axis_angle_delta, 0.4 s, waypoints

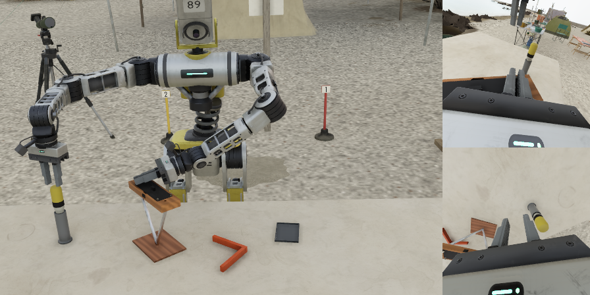R 557 -407 272, 0 0 -100, -33 -94 0, 30. L 453 -174 221, 32 -92 -22, -95 -33 -1, 6. Base. Camera 1914 204 922, -92 -7 -38, -5 100 -4

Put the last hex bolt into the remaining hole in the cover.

right position: 0.0 0.0 0.0
left position: -0.2 -0.3 -0.2; rotation: 0.77 -0.64 0.01 0.5; gripper: 0.3
